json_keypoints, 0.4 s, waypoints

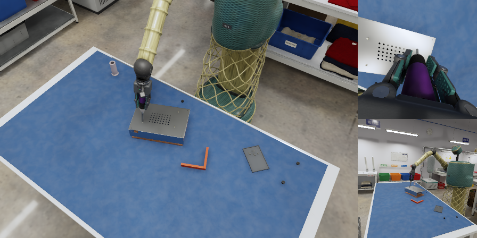R 912 -98 998, 15 -3 -99, 34 -94 8, 35. Base. Camera 1575 585 2132, -49 -33 -81, -56 83 -1
{"arm": {"points": [894.7, -93.8, 1116.5, 903.2, -72.4, 995.6, 921.7, -123.5, 1000.2]}, "base": [0.0, 0.0, 0.000]}

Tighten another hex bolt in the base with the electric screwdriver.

{"arm": {"points": [894.9, -93.5, 1117.1, 905.2, -76.5, 996.7, 920.4, -118.4, 1000.4]}}
